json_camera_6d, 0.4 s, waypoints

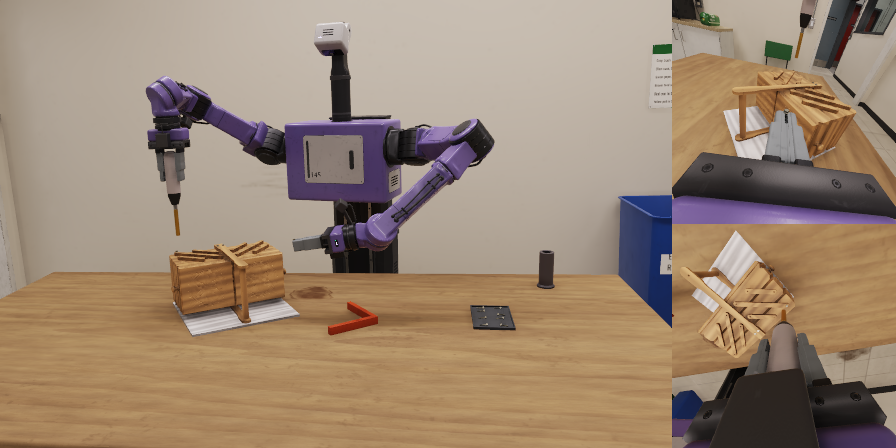R -427 -125 1608, 4 98 21, -99 1 15, 35. L -96 53 1570, -97 15 18, 14 -22 97, 2. Base. Camera 1324, -4 -98 -21
{"right": {"position": [-0.427, -0.125, 1.608], "rotation": [-0.148, 0.215, -0.965, -0.988, 0.005, 0.152], "gripper": 0.035}, "left": {"position": [-0.096, 0.053, 1.570], "rotation": [-0.188, -0.963, -0.191, 0.144, -0.219, 0.965], "gripper": 0.002}, "base": [0.000, 0.000, 0.000]}

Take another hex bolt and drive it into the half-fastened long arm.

{"right": {"position": [-0.268, -0.146, 1.561], "rotation": [-0.147, 0.214, -0.966, -0.989, 0.004, 0.151], "gripper": 0.001}, "left": {"position": [-0.095, 0.053, 1.570], "rotation": [-0.188, -0.963, -0.191, 0.144, -0.220, 0.965], "gripper": 0.000}, "base": [0.000, 0.000, 0.000]}
